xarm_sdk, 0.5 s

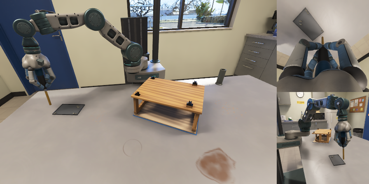R 388 -542 173, 6 -8 -99, -9 -99 8, 17, tips 0 -18 155, 18 0 155, 0 18 155, -18 0 155. Base. Camera 1024 -125 448, -86 10 -51, 14 99 -4
arm.set_servo_cartesian([387.6, -541.8, 172.7, 175.5, -4.0, -4.9])
arm.set_gripper_position(88)
arm.move_thumb(0.0, -17.8, 154.5)
arm.move_index(18.3, 0.0, 154.9)
arm.move_middle(0.0, 17.8, 155.0)
arm.move_ring(-18.1, 0.0, 154.9)
base.move(0.0, 0.0, 0.0)

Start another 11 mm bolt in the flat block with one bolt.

arm.set_servo_cartesian([394.3, -553.7, 174.7, 180.0, 0.2, -4.7])
arm.set_gripper_position(10)
arm.move_thumb(0.0, 2.0, 142.7)
arm.move_index(-14.7, -4.0, 130.9)
arm.move_middle(2.0, -12.0, 135.0)
arm.move_ring(14.8, -4.0, 131.0)
base.move(0.1, -0.1, 0.0)
